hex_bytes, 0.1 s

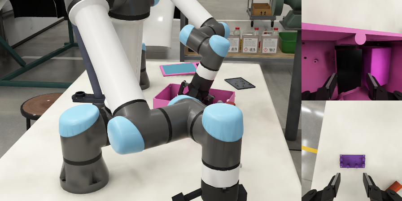R 131 597 679, 0 100 -1, -12 1 99, 51. L 142 613 1419, -34 93 15, -85 -37 37, 64. Camera 690, -1 38 93, 100 2 0

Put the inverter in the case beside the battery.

800800800800800800686803816808800800800412
